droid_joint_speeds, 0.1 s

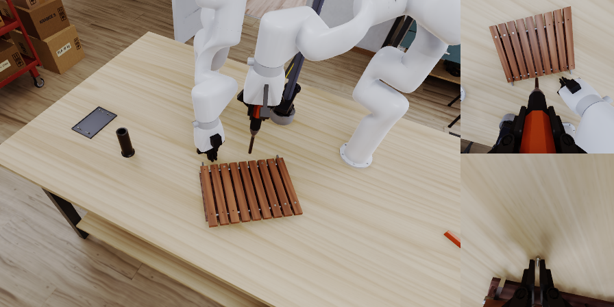R joints -50 -10 86 159 50 21 111, 344 -156 29, 5 16 -99, -86 51 4, 7. L joints 27 -8 24 114 4 73 -107, 329 -23 295, -1 -1 -100, 40 -92 1, 30. Camera 958 134 887, -59 -21 -78, -42 90 8

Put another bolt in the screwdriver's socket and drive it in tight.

[0.00, 0.00, 0.00, 0.00, 0.00, 0.00, 0.00, 0.91, 0.00, 0.00, 0.00, 0.00, 0.00, 0.00, 0.00, 1.00]
